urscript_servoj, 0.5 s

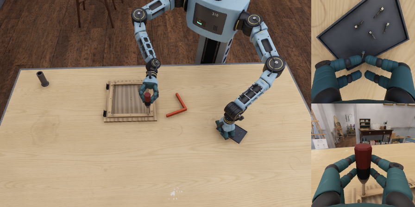R joints 79 31 -108 86 -31 -33 -148, 676 -34 928, 87 46 -16, 46 -89 0, 25, tips 19 -20 131, 19 21 130, -19 21 130, -19 -20 131. L joints 72 54 -92 71 85 -71 -108, 528 376 767, 0 0 -100, 61 79 0, 5, tips 19 11 109, 19 -10 109, -19 -10 109, -19 11 109. Torso joints 659. Base. Camera 1314 446 1995, -49 -33 -81, -57 82 1
servoj([1.3802, 0.5436, -1.8874, 1.5022, -0.5431, -0.5739, -2.5891]) # right
rq_move(197) # right
set_thumb([0.019, -0.020, 0.131]) # right
set_index([0.019, 0.021, 0.130]) # right
set_middle([-0.019, 0.021, 0.130]) # right
set_ring([-0.019, -0.020, 0.131]) # right
servoj([1.2592, 0.9377, -1.6079, 1.2474, 1.4774, -1.2384, -1.8934]) # left
rq_move(243) # left
set_thumb([0.019, 0.011, 0.109]) # left
set_index([0.019, -0.010, 0.109]) # left
set_middle([-0.019, -0.010, 0.109]) # left
set_ring([-0.019, 0.011, 0.109]) # left
set_torso([0.659])
set_base([0.000, 0.000, 0.0000])

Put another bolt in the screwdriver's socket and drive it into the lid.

servoj([1.3692, 0.5378, -1.8865, 1.4890, -0.5525, -0.5683, -2.5801]) # right
rq_move(231) # right
set_thumb([0.019, 0.004, 0.121]) # right
set_index([0.018, -0.017, 0.108]) # right
set_middle([-0.020, -0.018, 0.107]) # right
set_ring([-0.020, 0.018, 0.109]) # right
servoj([1.2263, 0.9136, -1.6092, 1.2053, 1.4747, -1.2048, -1.9126]) # left
set_thumb([0.019, 0.011, 0.110]) # left
set_index([0.019, -0.011, 0.109]) # left
set_middle([-0.019, -0.011, 0.109]) # left
set_ring([-0.019, 0.010, 0.109]) # left
